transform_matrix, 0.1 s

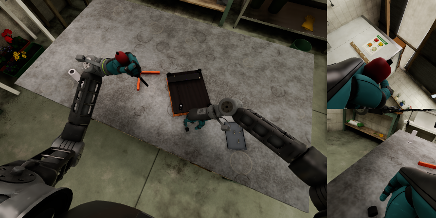R 424 -41 58, -27 -2 -96, -9 100 0, 23, tips 15 20 124, 15 74 126, 6 43 74, -10 40 66. L 415 208 368, -52 -84 17, -83 46 -31, 0, tips 35 -62 103, 20 -36 70, 5 -35 69, -9 -32 64. Base. Camera 211 22 737, 33 14 -93, 40 -92 0
right matrix: -0.958 -0.092 -0.271 0.424 -0.090 0.996 -0.021 -0.041 0.272 0.004 -0.962 0.058; gripper: 0.023; thumb: 0.015 0.020 0.124; index: 0.015 0.074 0.126; middle: 0.006 0.043 0.074; ring: -0.010 0.040 0.066
left matrix: -0.179 -0.835 -0.521 0.415 0.307 0.455 -0.836 0.208 0.935 -0.310 0.174 0.368; gripper: 0.000; thumb: 0.035 -0.062 0.103; index: 0.020 -0.036 0.070; middle: 0.005 -0.035 0.069; ring: -0.009 -0.032 0.064
base: 0.000 0.000 0.000

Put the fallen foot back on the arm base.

right matrix: -0.932 0.030 -0.360 0.428 0.027 1.000 0.015 -0.044 0.361 0.005 -0.933 0.056; gripper: 0.024; middle: 0.006 0.044 0.074
left matrix: -0.183 -0.833 -0.521 0.415 0.303 0.457 -0.837 0.208 0.935 -0.311 0.169 0.368; thumb: 0.035 -0.064 0.103; index: 0.022 -0.045 0.055; middle: 0.005 -0.043 0.058; ring: -0.009 -0.042 0.055
